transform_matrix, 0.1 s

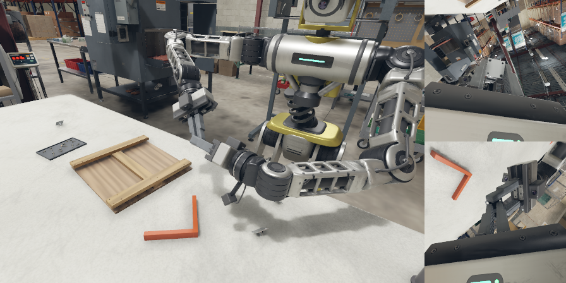R 464 -156 216, 55 62 -57, -30 78 56, 7. L 473 -144 209, -16 -99 -1, 78 -13 61, 31. Base. Camera 861 148 481, -73 -48 -48, -57 82 4
right matrix: -0.782 -0.299 0.547 0.464 0.135 0.776 0.616 -0.156 -0.609 0.555 -0.566 0.216; gripper: 0.007
left matrix: 0.603 0.781 -0.164 0.473 -0.096 -0.133 -0.986 -0.144 -0.792 0.610 -0.005 0.209; gripper: 0.031
base: 0.000 0.000 0.000

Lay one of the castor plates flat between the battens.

right matrix: -0.781 -0.299 0.548 0.464 0.135 0.776 0.616 -0.155 -0.610 0.555 -0.566 0.216; gripper: 0.000
left matrix: 0.603 0.781 -0.164 0.473 -0.096 -0.133 -0.986 -0.144 -0.792 0.610 -0.005 0.208; gripper: 0.053
